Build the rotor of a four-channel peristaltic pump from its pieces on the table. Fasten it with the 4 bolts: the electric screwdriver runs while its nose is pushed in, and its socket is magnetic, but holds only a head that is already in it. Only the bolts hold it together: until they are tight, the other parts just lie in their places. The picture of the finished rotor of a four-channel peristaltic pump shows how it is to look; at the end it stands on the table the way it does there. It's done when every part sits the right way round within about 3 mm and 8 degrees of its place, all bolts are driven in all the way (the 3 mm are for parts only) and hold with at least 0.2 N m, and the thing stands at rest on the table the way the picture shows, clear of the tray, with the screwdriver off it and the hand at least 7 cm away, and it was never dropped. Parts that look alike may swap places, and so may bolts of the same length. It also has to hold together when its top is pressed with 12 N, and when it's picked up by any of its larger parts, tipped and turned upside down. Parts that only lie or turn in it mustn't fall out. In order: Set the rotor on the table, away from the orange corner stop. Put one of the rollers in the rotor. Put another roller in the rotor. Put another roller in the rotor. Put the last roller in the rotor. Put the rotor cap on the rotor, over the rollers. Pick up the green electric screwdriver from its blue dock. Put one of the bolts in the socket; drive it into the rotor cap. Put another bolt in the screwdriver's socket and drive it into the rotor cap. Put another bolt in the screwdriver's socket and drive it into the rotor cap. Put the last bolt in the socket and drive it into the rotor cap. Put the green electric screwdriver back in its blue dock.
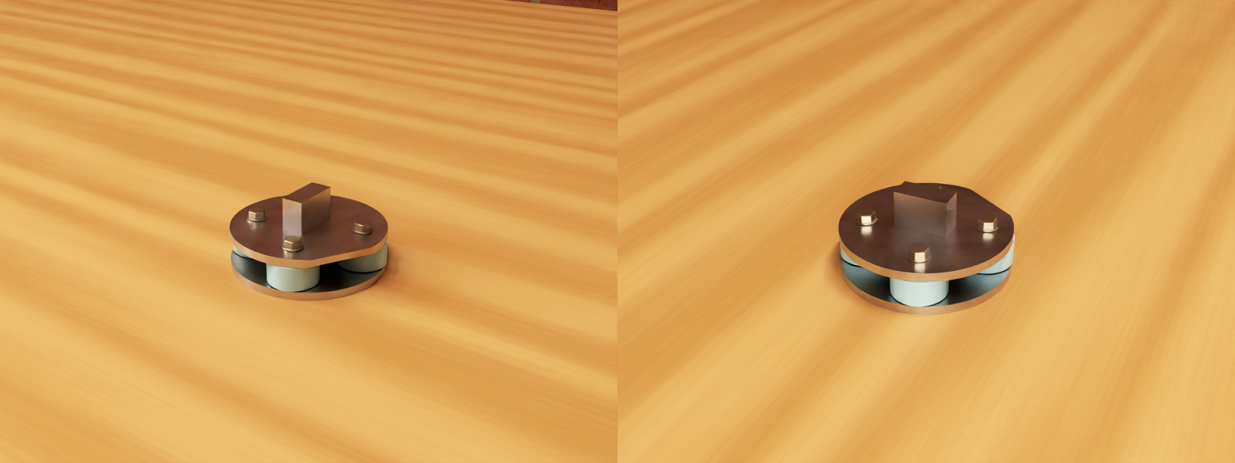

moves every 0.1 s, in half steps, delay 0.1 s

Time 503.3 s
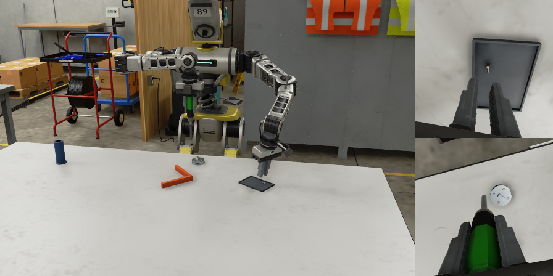C519 R481616680499600499597500475027e412567699 L550661616489598517419500442015e580588672

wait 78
L500502500500498500503
L500506500500494500500
L498510499500486500493
L497516497500478500500
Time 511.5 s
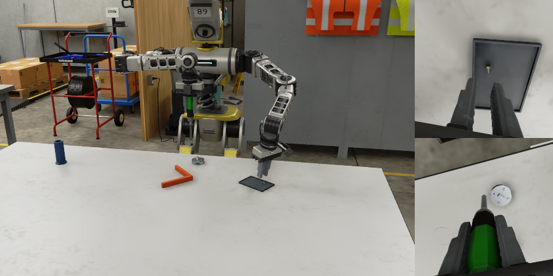C519 R481616680499600499597500475027e412567699 L550662616488598516420500440018e580588673

L497520497500474500500
L497522497500474500500
L499522497500480500500
L500516500500488500500
